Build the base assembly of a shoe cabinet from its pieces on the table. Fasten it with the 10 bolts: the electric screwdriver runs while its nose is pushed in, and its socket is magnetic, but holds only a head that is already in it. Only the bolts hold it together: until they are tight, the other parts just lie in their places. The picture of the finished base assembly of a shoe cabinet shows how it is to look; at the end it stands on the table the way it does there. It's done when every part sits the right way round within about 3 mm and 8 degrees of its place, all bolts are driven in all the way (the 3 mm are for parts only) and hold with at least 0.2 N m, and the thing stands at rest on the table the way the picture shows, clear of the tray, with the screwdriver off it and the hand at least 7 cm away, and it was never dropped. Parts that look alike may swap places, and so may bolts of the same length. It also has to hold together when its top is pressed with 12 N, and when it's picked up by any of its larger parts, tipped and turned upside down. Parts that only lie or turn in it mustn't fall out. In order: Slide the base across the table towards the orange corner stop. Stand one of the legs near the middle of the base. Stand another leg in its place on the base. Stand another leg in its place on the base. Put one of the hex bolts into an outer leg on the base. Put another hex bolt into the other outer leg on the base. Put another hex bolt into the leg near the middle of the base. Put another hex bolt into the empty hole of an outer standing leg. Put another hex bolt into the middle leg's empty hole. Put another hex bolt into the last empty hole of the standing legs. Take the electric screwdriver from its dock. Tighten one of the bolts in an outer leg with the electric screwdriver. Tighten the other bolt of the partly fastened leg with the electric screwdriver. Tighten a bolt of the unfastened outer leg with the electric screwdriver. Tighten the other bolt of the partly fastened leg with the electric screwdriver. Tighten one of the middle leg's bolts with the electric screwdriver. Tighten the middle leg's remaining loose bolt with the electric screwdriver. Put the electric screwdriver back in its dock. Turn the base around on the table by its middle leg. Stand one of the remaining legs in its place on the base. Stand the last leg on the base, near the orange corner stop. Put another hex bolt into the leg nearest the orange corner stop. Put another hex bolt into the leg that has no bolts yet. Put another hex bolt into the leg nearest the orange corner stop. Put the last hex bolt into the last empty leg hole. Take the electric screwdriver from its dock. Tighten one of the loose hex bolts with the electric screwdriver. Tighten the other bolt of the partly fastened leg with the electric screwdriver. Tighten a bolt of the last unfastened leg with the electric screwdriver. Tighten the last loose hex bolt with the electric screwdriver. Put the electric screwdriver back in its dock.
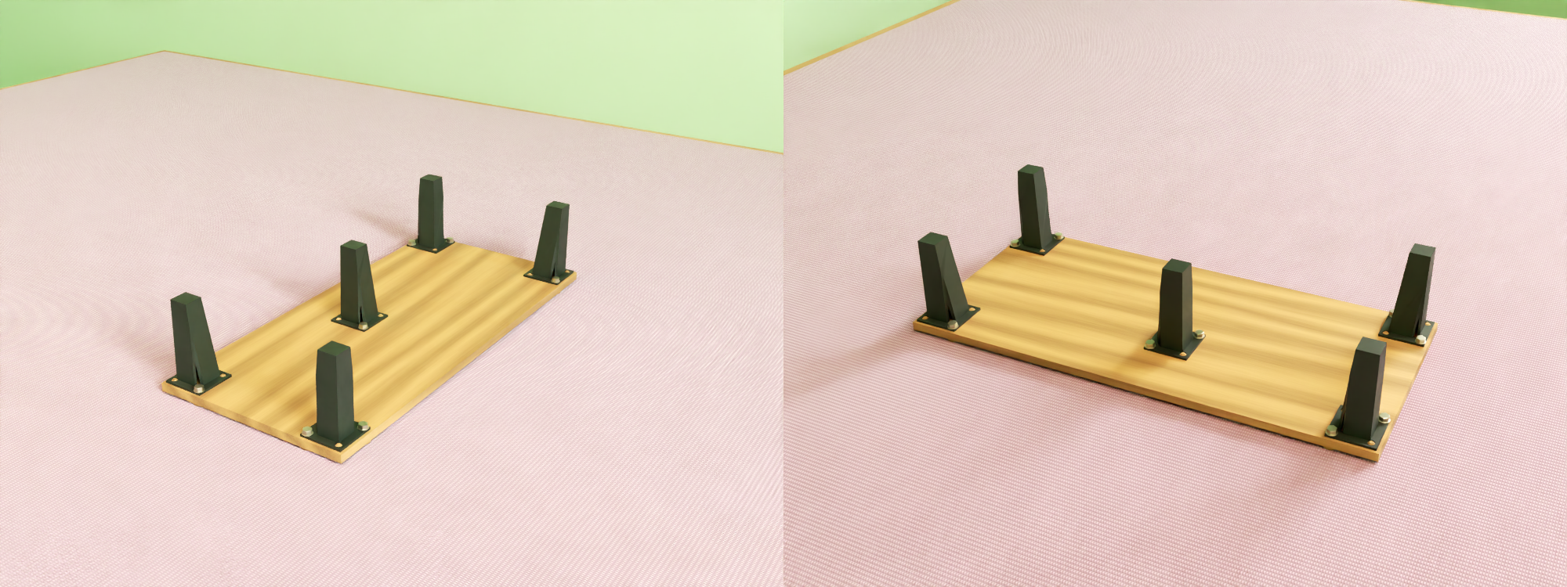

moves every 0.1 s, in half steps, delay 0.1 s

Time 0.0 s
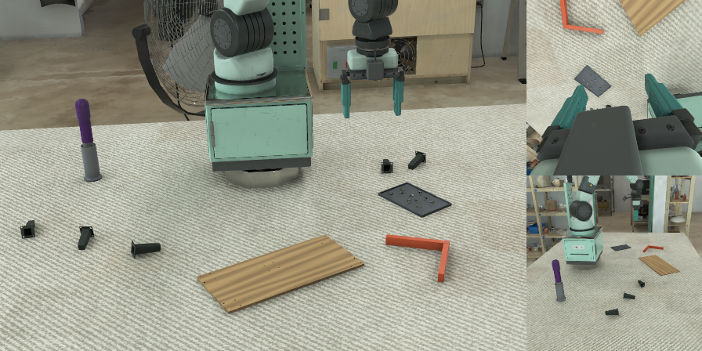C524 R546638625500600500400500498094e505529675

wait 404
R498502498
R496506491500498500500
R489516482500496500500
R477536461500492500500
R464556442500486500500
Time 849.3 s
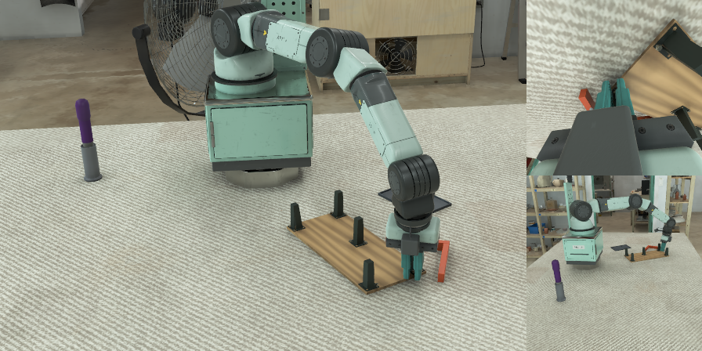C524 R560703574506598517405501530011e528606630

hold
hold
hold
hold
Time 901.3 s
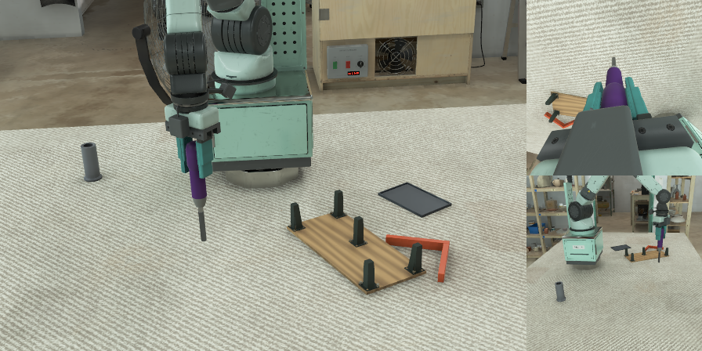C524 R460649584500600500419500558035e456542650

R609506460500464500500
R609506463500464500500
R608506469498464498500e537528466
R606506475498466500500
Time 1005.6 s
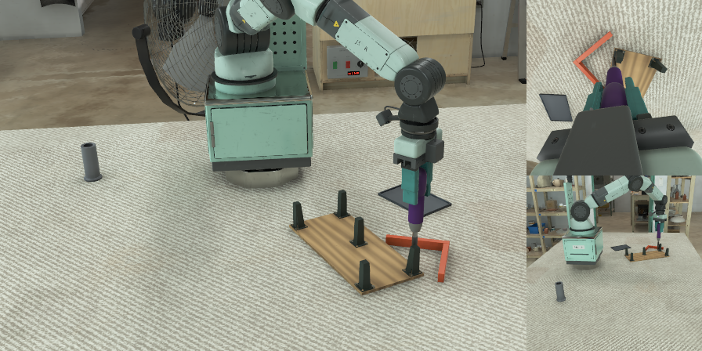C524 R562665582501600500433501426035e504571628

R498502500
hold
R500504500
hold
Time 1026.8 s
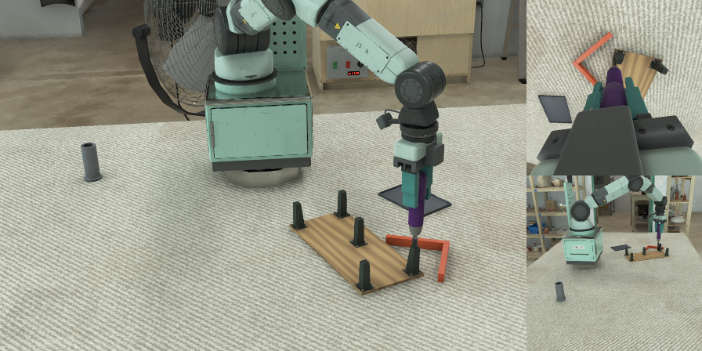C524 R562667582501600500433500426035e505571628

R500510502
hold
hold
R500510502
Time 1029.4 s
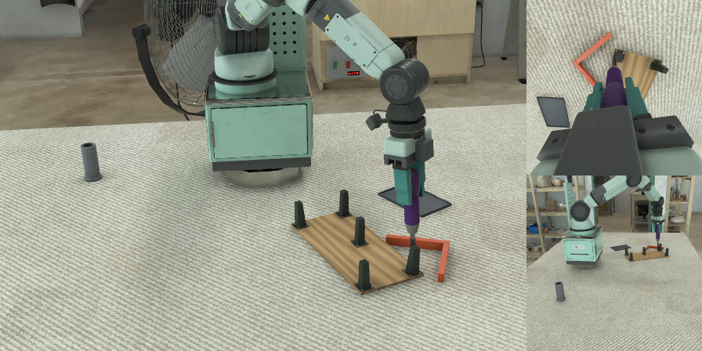C524 R559667585510599490433500426035e499563631

R465510536474500475500
R469510533477500479500
R481504525485500485500
R492494513495500493500
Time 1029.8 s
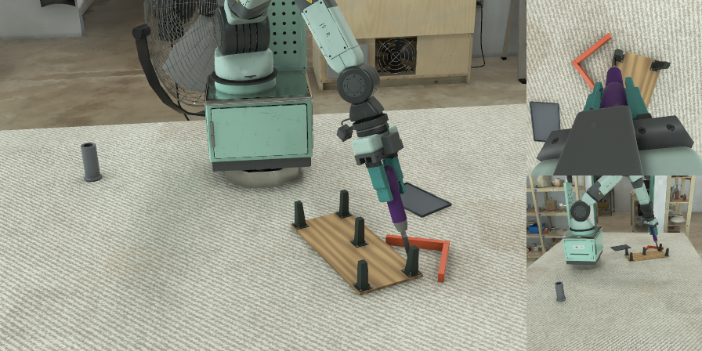C524 R551669592528591471433498426035e500549642

R501484506
R503478505
R505482505498500500500
hold
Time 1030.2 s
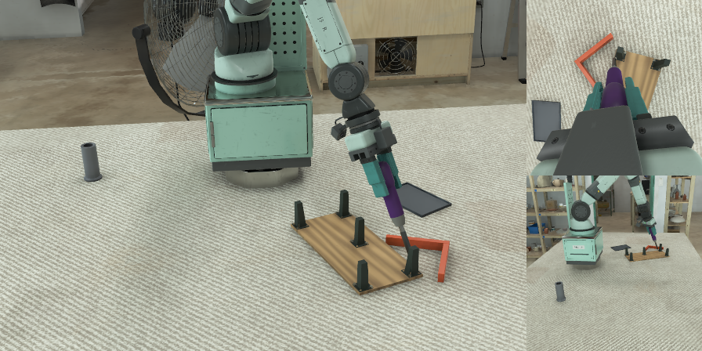C524 R551667594531590469432498426035e501546645

hold
hold
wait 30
R500496500
R499486504
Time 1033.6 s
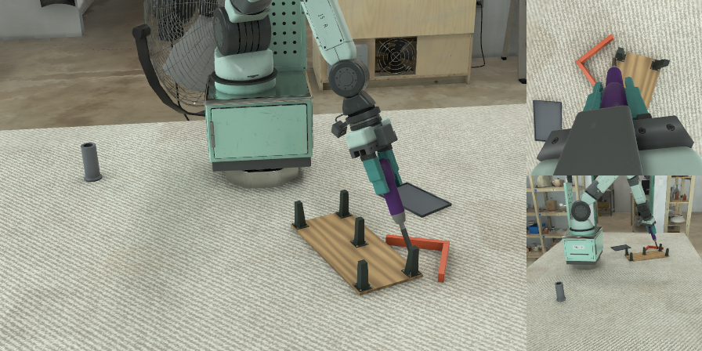C524 R551666594531590468432497426035e502546646

R499470508
R493448515500502500500
R477438512502506500500
R450450495504514499500
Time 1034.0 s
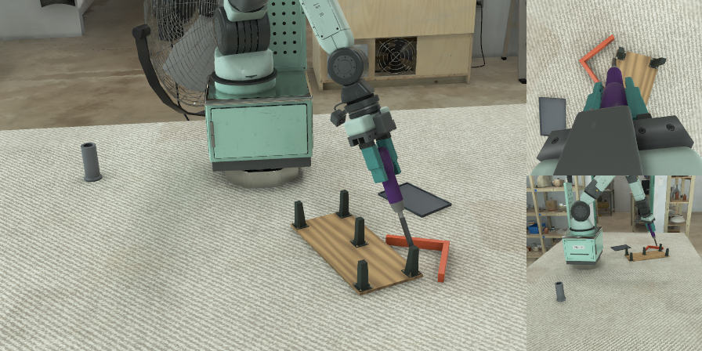C524 R550658596530590468432497427035e498542649

R421470475505520497500e419488499
R398484467505524497500
R390488469507524497500
R383490472507526497500
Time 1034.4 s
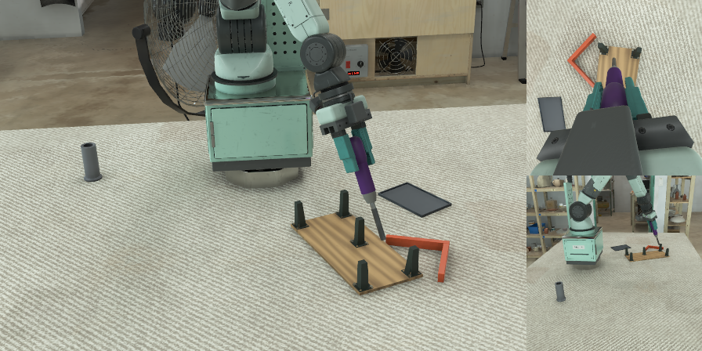C524 R533653592527591467422501437035e483538650

R386492477507526497500
R383492482506526499500
R384492488506526499500
R383492492504526499500
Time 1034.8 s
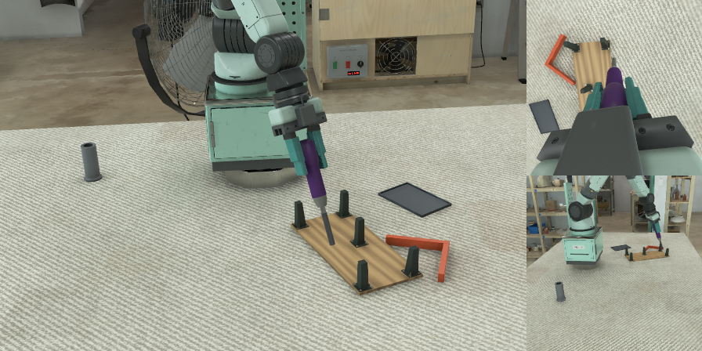C524 R510651587523592467412505453035e466538652

R381492496505526497500
R384492502507526497500
R384492511506526499500
R385490515506528499500
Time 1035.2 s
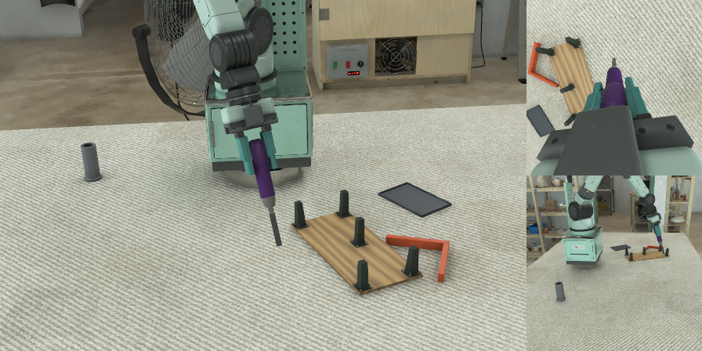C524 R486650587518593468405508470035e453537658

R382488521506528499500e445498543
R386490523507528497500
R385490529507528497500
R390490532507528497500
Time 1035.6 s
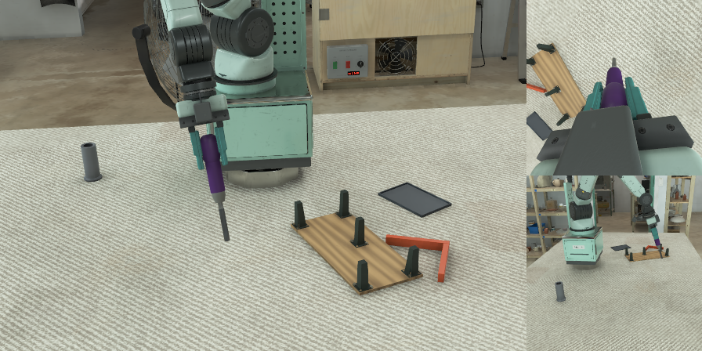C524 R462648592513594469401510490035e442537667

R393490537506528499500
R394490545506528499500
R397490550507528497500
R396492558507528497500
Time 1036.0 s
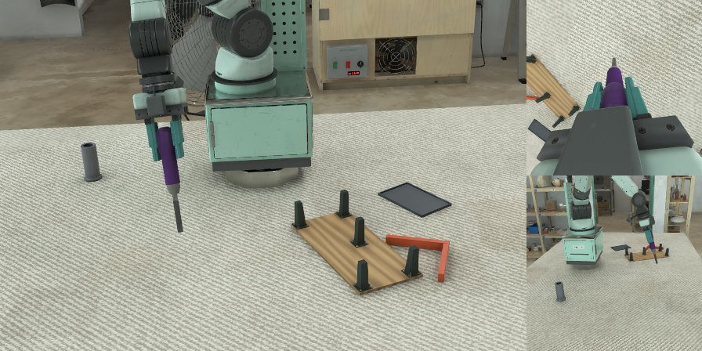C524 R440646600509595471401512510035e435536676

R399492560506528499500
R400490567508530500500
R408490568509530498500e487496546
R413492573507530497500
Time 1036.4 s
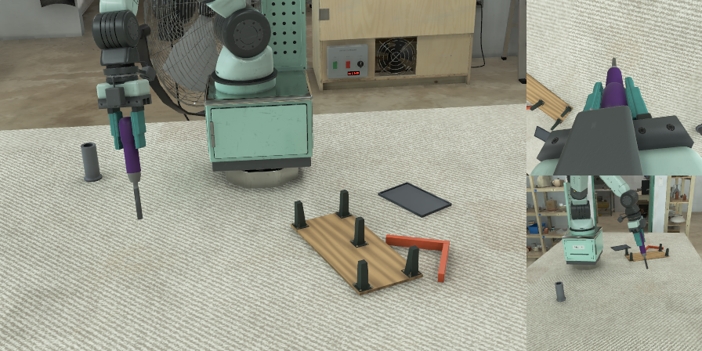C524 R420644613505597475406512531035e432534686

R418492578507530497500
R421492583506528499500
R420490589508530500500
R428490592509530498500
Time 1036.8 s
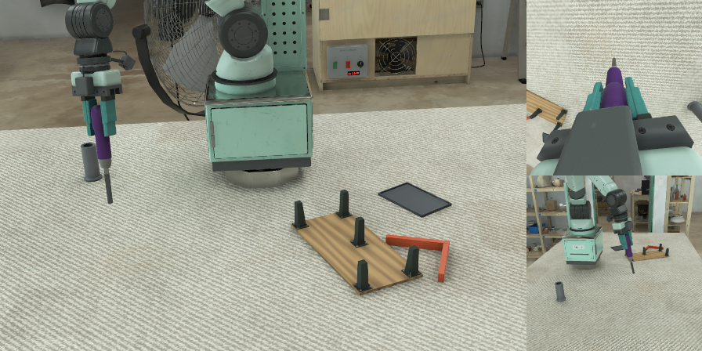C524 R403643629501598479414512550035e430533696

R433490595509530498500e504494543
R438490600506530499500
R444490605506530499500
R447490608509530498500
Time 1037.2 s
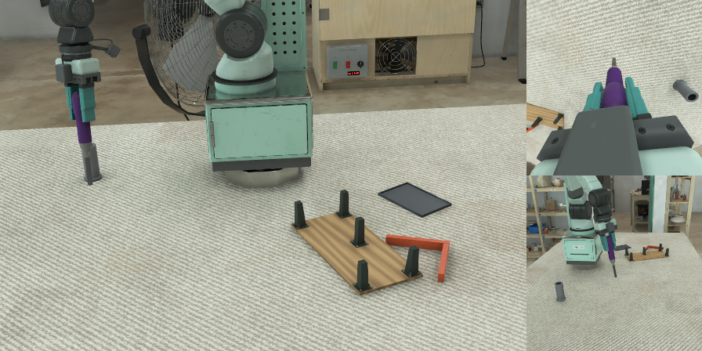C524 R389641649499599484427510568035e432532704

R454490605509530498500
R457490610509532498500
R464490613507532497500
R468490614507530497500e512496533
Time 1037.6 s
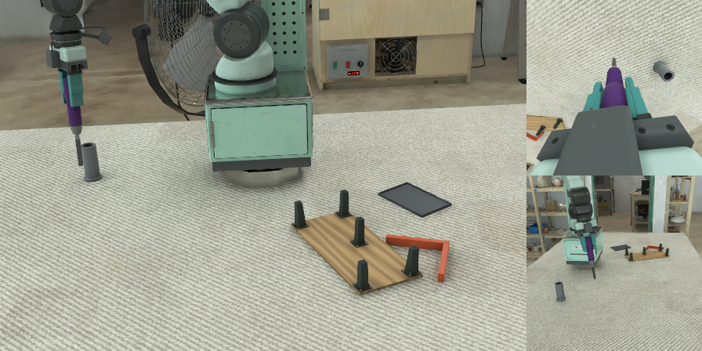C524 R380640671498599490444507582035e434530711

R475490611509530498500
R483490613509530498500
R489488610508530500500
R495488605506528499500e518494526
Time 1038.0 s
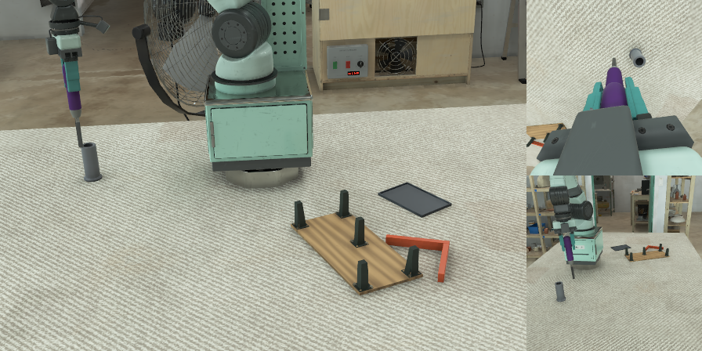C524 R376638694498600495463504593035e437529717

R498492585506522499500
R501504551504514499500
R502512523
R501516506
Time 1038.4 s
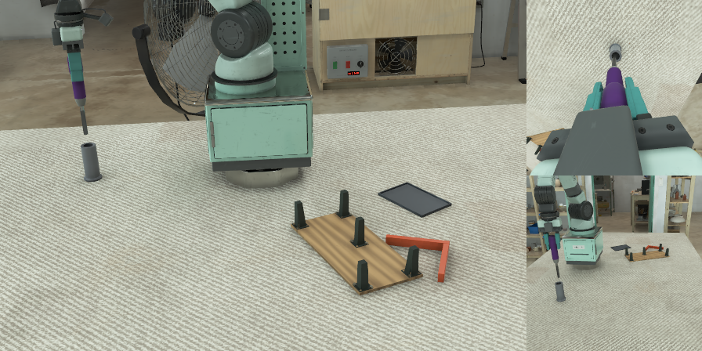C524 R375638709499600499476501597035e440529721

R500512500
hold
hold
hold
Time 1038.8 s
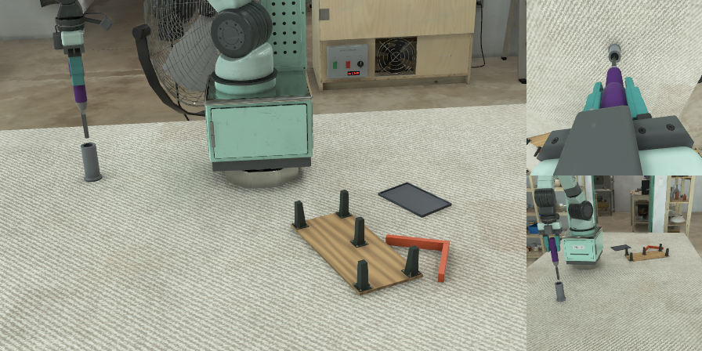C524 R375640709499600499476501597035e438529721

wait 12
R500508502
R499520504
R500534502
R498544500
R498556498
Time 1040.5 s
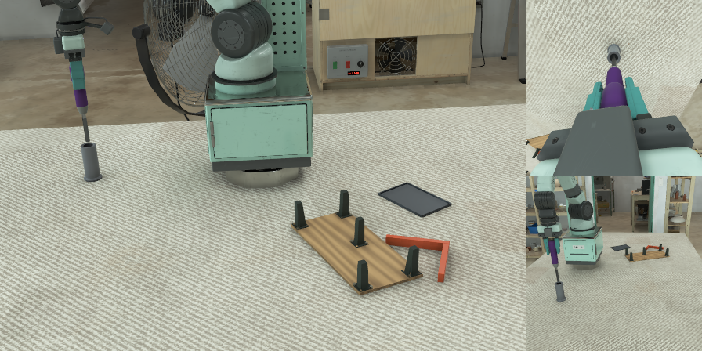C524 R375644710499600499476501597035e436531722

R498560500
R500558500
R502556502e464526507
R502548500
